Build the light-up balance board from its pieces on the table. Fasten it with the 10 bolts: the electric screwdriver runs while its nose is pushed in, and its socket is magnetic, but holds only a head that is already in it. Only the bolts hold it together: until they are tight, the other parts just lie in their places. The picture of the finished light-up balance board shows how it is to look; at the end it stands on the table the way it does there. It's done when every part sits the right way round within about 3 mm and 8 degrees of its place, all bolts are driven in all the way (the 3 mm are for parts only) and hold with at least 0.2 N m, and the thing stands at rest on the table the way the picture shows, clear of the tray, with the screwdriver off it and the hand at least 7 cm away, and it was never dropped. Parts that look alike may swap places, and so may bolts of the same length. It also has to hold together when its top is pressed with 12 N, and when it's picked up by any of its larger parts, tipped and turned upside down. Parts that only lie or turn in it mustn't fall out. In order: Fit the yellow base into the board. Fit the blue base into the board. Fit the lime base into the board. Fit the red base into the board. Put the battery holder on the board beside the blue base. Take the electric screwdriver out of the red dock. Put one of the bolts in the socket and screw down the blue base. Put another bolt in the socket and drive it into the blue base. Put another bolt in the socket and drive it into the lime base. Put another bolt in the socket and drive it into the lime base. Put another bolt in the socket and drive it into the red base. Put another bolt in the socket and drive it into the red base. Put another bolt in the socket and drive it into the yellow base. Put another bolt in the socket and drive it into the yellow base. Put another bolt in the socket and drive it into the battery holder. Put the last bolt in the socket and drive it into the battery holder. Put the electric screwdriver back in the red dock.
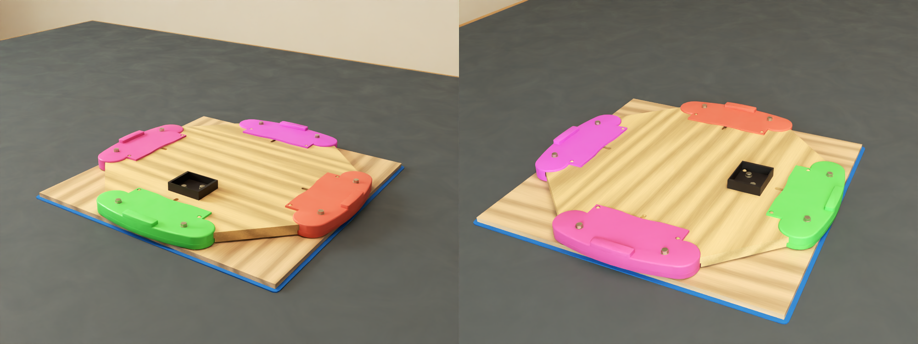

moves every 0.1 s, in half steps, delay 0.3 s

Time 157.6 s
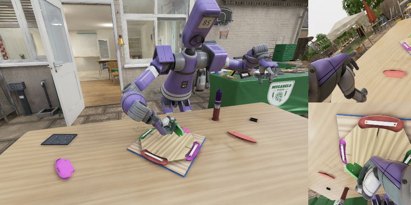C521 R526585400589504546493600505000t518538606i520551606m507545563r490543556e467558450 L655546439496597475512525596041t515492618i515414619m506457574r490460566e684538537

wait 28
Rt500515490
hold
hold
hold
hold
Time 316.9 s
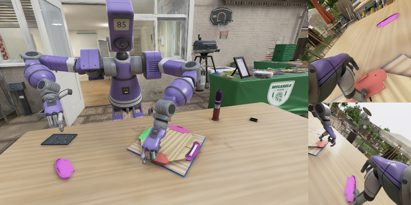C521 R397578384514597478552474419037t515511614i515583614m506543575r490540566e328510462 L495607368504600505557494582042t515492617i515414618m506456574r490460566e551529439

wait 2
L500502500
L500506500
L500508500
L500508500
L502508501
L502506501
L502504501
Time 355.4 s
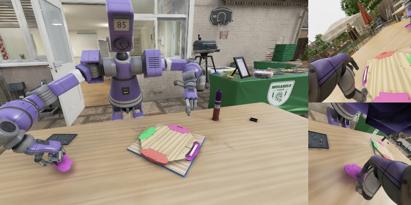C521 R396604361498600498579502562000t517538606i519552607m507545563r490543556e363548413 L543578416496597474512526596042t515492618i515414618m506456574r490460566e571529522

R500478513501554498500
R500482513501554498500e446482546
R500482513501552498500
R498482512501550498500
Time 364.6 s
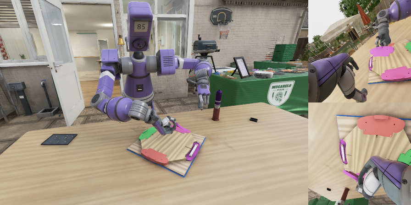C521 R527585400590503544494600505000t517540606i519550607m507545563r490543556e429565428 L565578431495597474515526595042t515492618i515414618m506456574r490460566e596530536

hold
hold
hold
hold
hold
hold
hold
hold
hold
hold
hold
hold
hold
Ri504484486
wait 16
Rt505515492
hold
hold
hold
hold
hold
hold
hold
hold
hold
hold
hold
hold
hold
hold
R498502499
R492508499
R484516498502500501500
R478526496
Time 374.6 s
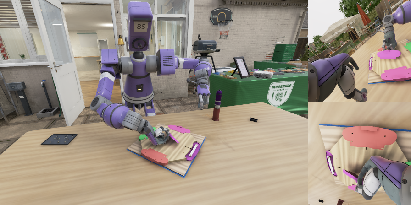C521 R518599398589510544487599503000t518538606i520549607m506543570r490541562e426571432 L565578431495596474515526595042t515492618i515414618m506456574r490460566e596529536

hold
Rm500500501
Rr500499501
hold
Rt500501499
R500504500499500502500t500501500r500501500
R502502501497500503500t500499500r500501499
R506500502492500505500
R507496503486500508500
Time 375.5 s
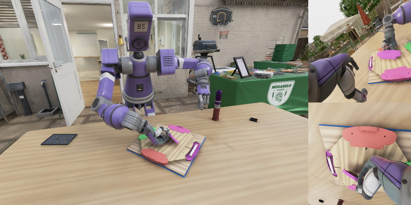C521 R518599398589511543487599502000t518538606i520549607m506543572r490540564e426571433 L565578431495597474515526595042t515492618i515414618m506456574r490460566e596529536

R509492504484500513500t500499500
R509490504485500518500t500497500i499503501
R507492503483500522500t500491499i498512501m500500501r500500501
R504496501485500524500t500491501i499508501r500499502
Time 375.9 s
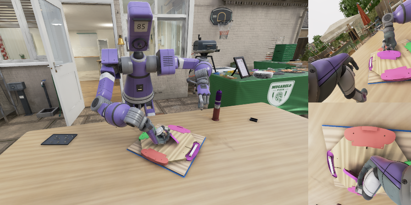C521 R519599399589518542482598496000t518537607i520550607m506544572r490541563e426571432 L565578431495597474515526595042t515492618i515414618m506456574r490460566e596529536

R500498500486500527500t500492501i499507500m500500501
R498500499488500527500t499489501i499508500m500500501
R500502500486498531500t498485499i498513499m500500501r500500501
R502504501485498533500t499489499i500505500m500500501
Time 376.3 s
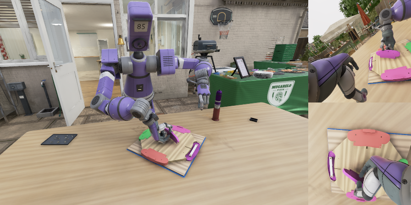C521 R519599399584539539464592484008t518528607i518559608m506544573r490540565e428566429 L565578431495597474515526595042t515492618i515414618m506456574r490460566e596529536

R502506501485500535500t499494499i499505500m500500501
R503508503485500535500t499496502i499508500
R504508501485500535500t499498502i499510500
R504510501485500533500t500501500i499505500
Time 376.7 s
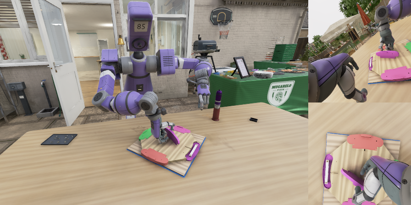C521 R519600399574558535448582476025t517516607i517568608m506544574r490540566e432562427 L565578431495597474515526595042t515492618i515414618m506456574r490460566e596529536

R504508501484500532500t500497505i499506504e543472495
R504508501484500532500t500493511i499510512
R504504501488500527500t499491514i499509513
R504500501490500522500t499494508
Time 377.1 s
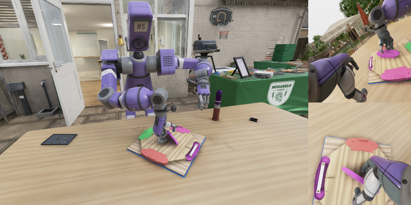C521 R519602399558577527430564468030t516515608i516576608m506544574r490540566e440557425 L565578431495597474515526595042t515492618i515414618m506456574r490460566e596529536

R501494503493500514500t498498503i500506505
R499490502497500507500i500507503e508480495
R496482499499500504500t500500499i500507502
R493474497t501500499i500502498e495472490
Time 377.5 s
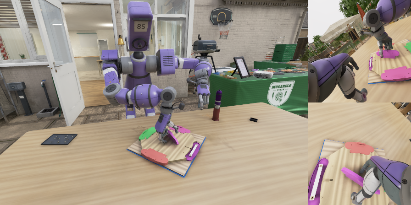C521 R519602399542589519420546462043t515506622i515584622m506544574r490540566e449552425 L565578431495597474515526595042t515492618i515414618m506456574r490460566e596529536

R488470498499498502500t501504493i500495493e489470485
R480468497499494504500t501505492i500495494e479464482
R462472499496486505500t500505498i500496501e459460478
R442472500491474507500t501508498i501492500m500500497r500500498e438456477
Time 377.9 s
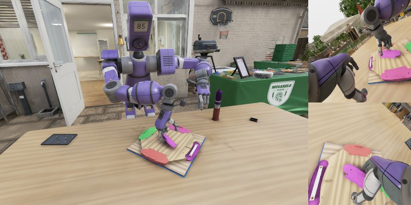C521 R518598398540590518419544461045t515506621i515589622m506544574r490540566e449548424 L565578431495596474515526595042t515492618i515414618m506456574r490460566e596529536

R421476505489464511500t500512497i501486497r500500497e420456479
R407480508487456512500t501512496i502487495m500500497e408452483
R401482508486454514500i501493497m500500497r500500497
R405488509486454514500t500502500i500499500m500500497r500500497
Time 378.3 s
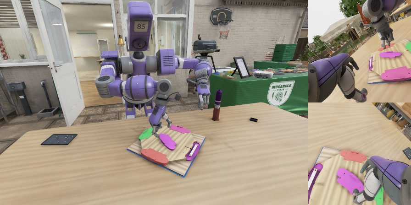C521 R506592398532593518424537446028t516517615i516577618m506544572r490540564e437538418 L565578431495597474515526595042t515492618i515414618m506456574r490460566e596529536

R404486507485452516500t499488501i498512499m500500503r500500502e404472505
R402484506484452515500t499487501m500500505r500500505
R399484507484452513500
R397484508483452511500e386474536
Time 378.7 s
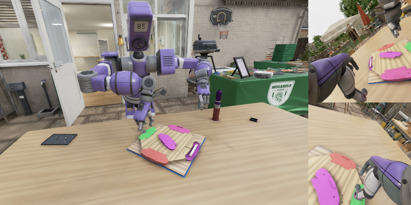C521 R486589400517597516444523420022t516521613i516573616m506544570r490540561e416531417 L565578431495597474515526595042t515492618i515414618m506456574r490460566e596529536

R399484507482454508500
R404486507482454504500t499500500
R401488508480454501500t500500499
R400490510481454499500
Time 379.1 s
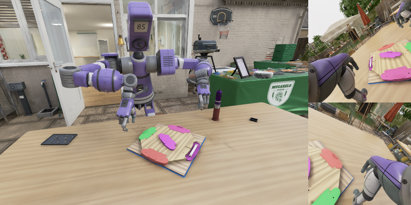C521 R464586401505600507474508404037t515511613i515583614m506544574r490540566e393526424 L565578431495596474515526595042t515492618i515414618m506456574r490460566e596529536

R401488512479454499500
R406486512479456499500
R408486511482458497500t500500501
R409486509484458498500
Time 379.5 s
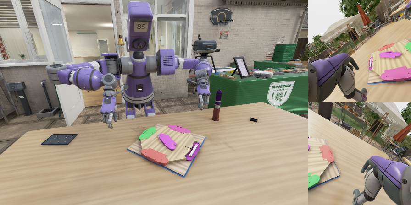C521 R444583402505600494507494400037t515511613i515583614m506544574r490540566e366526446 L565578431495596474515526595042t515492618i515414618m506456574r490460566e596529536

R416488507484462498500
R425488506484466498500
R441490503488474498500
R452494501492480499500
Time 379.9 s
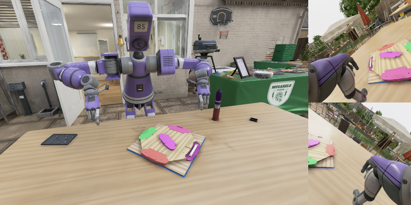C521 R426580404509598483535481408037t515511613i515583614m506544574r490540566e351525476 L565578431495596474515526595042t515492618i515414618m506456574r490460566e596529536

R475496499494488498500
R489500500498496499500
R498500499
hold
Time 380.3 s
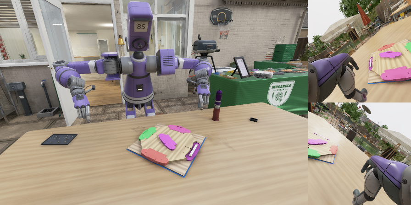C521 R416579404513597478548475416037t515511614i515583614m506544574r490540566e349524489 L565578431495597474515526595042t515492618i515414618m506456574r490460566e596529536

hold
hold
hold
hold
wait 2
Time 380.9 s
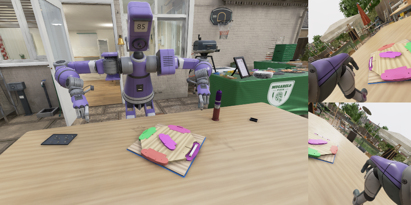C521 R416579404513597478548475416037t515511614i515583614m506544574r490540566e349524489 L565578431495597474515526595041t515492618i515414618m506456574r490460566e596529536

Lt500499498i500502498
L492504493501506498500t500497498i500502500
L479508482503512497500t500494500i500506500m500500499r500500499
L458516465506524496500t501490499i501510498m500500497r500500497
L440522450509536493500t501487499i501513497
L424528440512544492500m500500497r500500497
L418530435512548492500t500494498m500500497r500500497
L415530430512550492500t500499498i500501499m500500497
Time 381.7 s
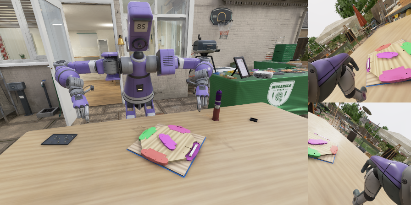C521 R416579404513597478548475416037t515511614i515583614m506544574r490540566e349524489 L559580426494597478528523593029t516484616i516423617m506456572r490460564e599526522

L416528428512550492500t500501499i500499499m500500497r500500497e471478350
L419526431510548491500t499513500i498487500m500501500r500500499
L423526439510546491500t498512499i499488500m500500506r500500506
L424524441510544491500r500500506
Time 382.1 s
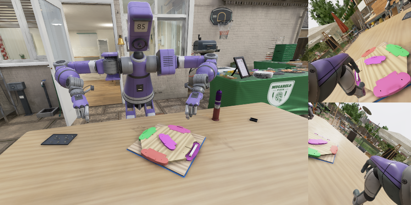C521 R416579404513597478548475416037t515511614i515583614m506544574r490540566e349524489 L542587412495599489559512580018t516477614i516430614m506456569r490460561e597520492

L421524438510544491500
L435520450507534494500
L457514467503524497500t501501500
L482506485501512498500
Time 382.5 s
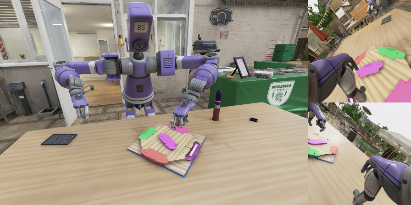C521 R416579404513597478548475416037t515511614i515583614m506544574r490540566e349525489 L526592399499600498582502557036t514488613i515418614m506457574r490460565e585521466

hold
hold
L500500500500500500500
hold
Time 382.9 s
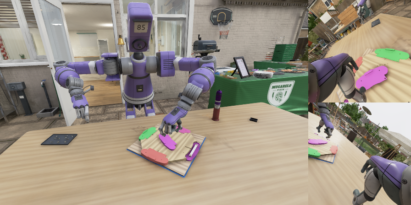C521 R416579404513597478548475416037t515511614i515583614m506544574r490540566e349525489 L518595393501600501590499544037t515489613i515417614m506456574r490459566e579523459

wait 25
L500504500
L499508502500502500500
L496518505500504500500
L491530507500506500500
L491538507500506500500
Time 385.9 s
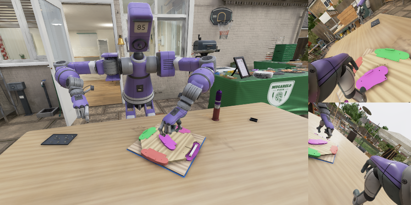C521 R416579404513597478548475416037t515511614i515583614m506544574r490540566e349525489 L518595393501600501590499544037t515489613i515417614m506456574r490459566e579524459

L492536504500504500500
L495530502500504500500
L495522502
L497514501
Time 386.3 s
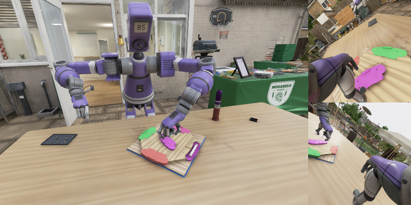C521 R416579404513597478548475416037t515511614i515583614m506544574r490540566e349525489 L517601394501600501592499540037t515489613i515417614m506456574r490459566e578527458

hold
L500502500
hold
hold
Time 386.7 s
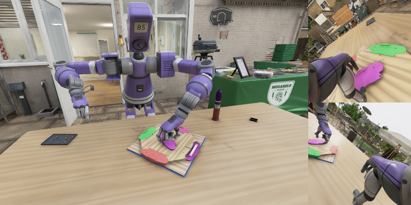C521 R416579404513597478548475416037t515511614i515583614m506544574r490540566e349525489 L516605395501600501592498539037t515489613i515417614m506456574r490459566e577529457

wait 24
L500502500
L500508500
L500512500
L500514500
L499512502
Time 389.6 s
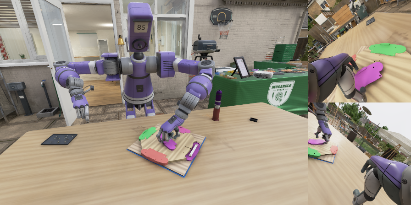C521 R416579404513597478548475416037t515511614i515583614m506544574r490540566e349525489 L516606395501600501592498539037t515489613i515417614m506456574r490459566e577529457

L499510502
L500508500
L500508500501498498500
L500508500
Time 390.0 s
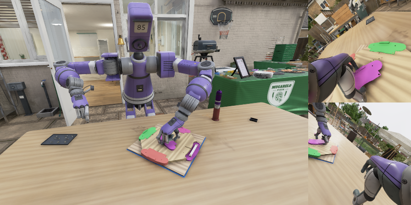C521 R416579404513597478548475416037t515511614i515583614m506544574r490540566e349525489 L516608395501600501592499539037t515489613i515417614m506456574r490459566e577531457

Li499499501
L502508501
hold
Li499498501
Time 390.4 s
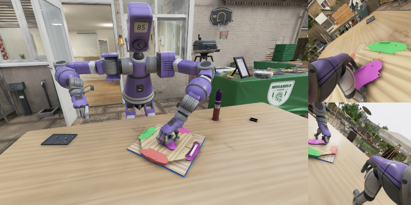C521 R416579404513597478548475416037t515511614i515583614m506544574r490540566e349525489 L516608395501600501592499540037t515489613i515418614m506456574r490459566e577531457

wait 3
Lt500499500i499497502
hold
Lt500498498i499500499
L502506501t500496500i500503500
Lt501490499i501510498m500500497r500500498
L500500500500500500500t501485497i502516496r500500497
Lt501486497m500500497
Lm500500497r500500497
Lt501488497m500500497r500500497
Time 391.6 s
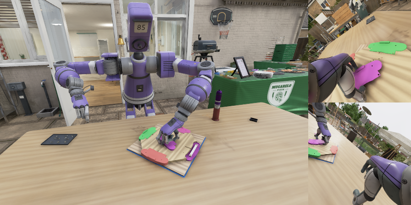C521 R416579404513597478548475416037t515511614i515583614m506544574r490540566e349525489 L516609395501600501592499540032t515486612i515420613m506456574r490459565e577531457

Lm500500497
Lt501490497i501507498m500500497r500499497
Lt500496498i500502499m500500497
Lt500497498m500500497r500499497
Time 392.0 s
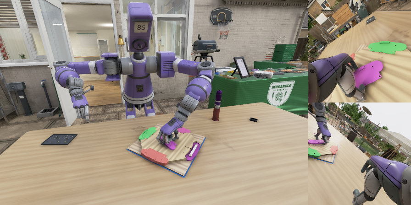C521 R416579404513597478548475416037t515511614i515583614m506544574r490540566e349525489 L516609395501600501592499540028t515484612i516424611m506456569r490459561e577531457

Li500502500m500500497
Li500502499m500500497r500499498
Lt501494498i501505498m500499499
L500502500t501489498i502511497
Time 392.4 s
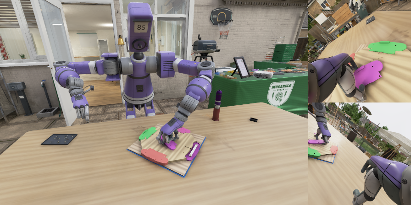C521 R416579404513597478548475416037t515511614i515583614m506544574r490540566e349525489 L516609395501600501592499540029t515484611i515423611m506456565r490458558e577531457

L500504500t501488497i502512497m500499500
L500504500t501487497
L500504500
hold
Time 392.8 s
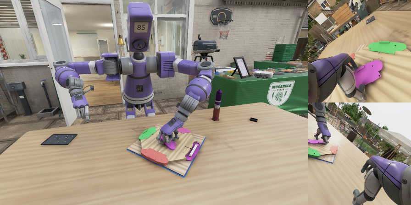C521 R416579404513597478548475416037t515511614i515583614m506544574r490540566e349525489 L516609395501600501592499540029t516484611i516423610m506455564r490457556e577531457

Li501510497r500499499
hold
Lm500500499
hold
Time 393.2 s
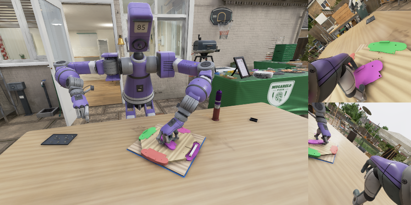C521 R416579404513597478548475416037t515511614i515583614m506544574r490540566e349525489 L516609395501600501592499540029t516484611i516424610m506455563r490457556e577531457

hold
Li501510498
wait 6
Lt501487496
hold
hold
hold
hold
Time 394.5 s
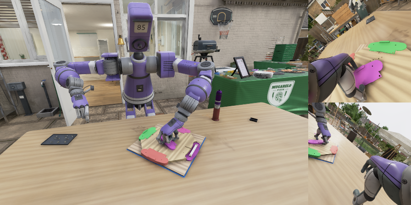C521 R416579404513597478548475416037t515511614i515583614m506544574r490540566e349525489 L516609395501600501592499540029t516484611i516424610m506455562r490456555e577531457

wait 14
Li501510499
hold
hold
Li502510497
hold
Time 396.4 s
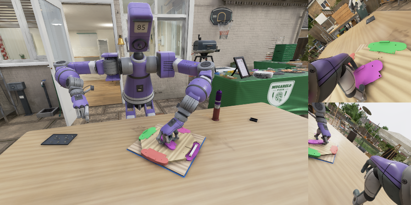C521 R416579404513597478548475416037t515511614i515583614m506544574r490540566e349525489 L516609395501600501592499540029t516484610i516424610m506455562r490456555e577531457

hold
Li501510498
L501498498
L501492498
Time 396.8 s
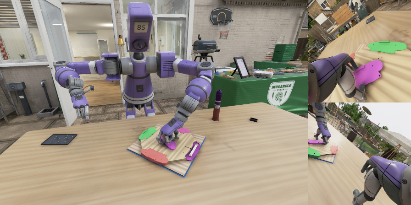C521 R416579404513597478548475416037t515511614i515583614m506544574r490540566e349525489 L516609395501600501592499540029t516484610i516424610m506455562r490456555e577531457

L501482498
L500466500
L498442499
L498416499
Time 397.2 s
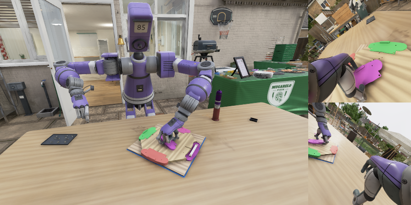C521 R416579404513597478548475416037t515511614i515583614m506544574r490540566e349525489 L516607394501600501592499540029t516484610i516423610m506455562r490456555e577530457

L501402498
L501398498
L501400496
L501414498
